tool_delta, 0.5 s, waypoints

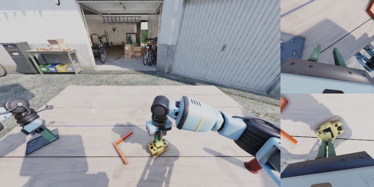R 90 465 268, 3 99 -11, 95 0 30, 7. L -468 465 282, 36 93 -10, 70 -34 -62, 41. Base. Camera 564, 0 56 83, 100 0 0

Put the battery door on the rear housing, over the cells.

R507508518499513478494 L438401497535481513493 B500500500
